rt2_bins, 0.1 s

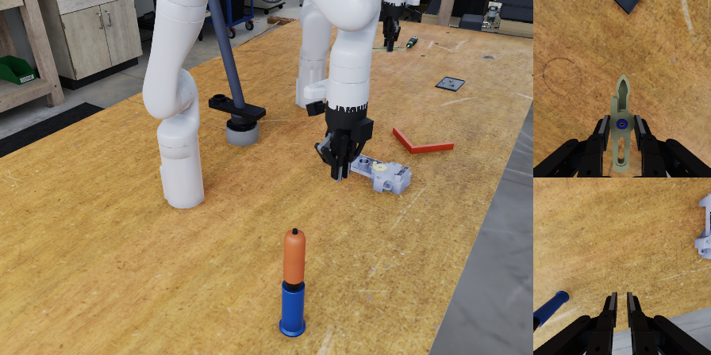R 451 -284 199, 0 0 -100, 33 94 0, 14. L 220 602 166, 0 0 -100, 59 -80 0, 34. Camera 751 -1003 692, -46 69 -56, 84 55 -1

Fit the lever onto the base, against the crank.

0 128 126 128 128 128 128 214 135 121 133 128 128 114 254
